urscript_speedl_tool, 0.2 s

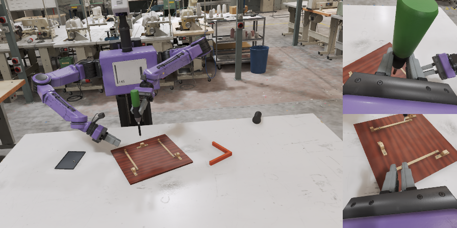R -318 729 1241, 81 58 -6, 9 -23 -97, 13. L -199 559 1231, -30 49 -82, -94 0 35, 31. Base. Camera 1562, -3 43 90, 100 7 0

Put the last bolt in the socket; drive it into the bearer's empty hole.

speedl(in_tool([-0.050, -0.001, -0.048, 0.18, -0.19, -0.66]), a=5) # right
rq_move(221) # right
speedl(in_tool([-0.066, -0.203, -0.005, 0.06, -0.01, -0.03]), a=5) # left
rq_move(255) # left
set_base([0.000, 0.000, 0.00])
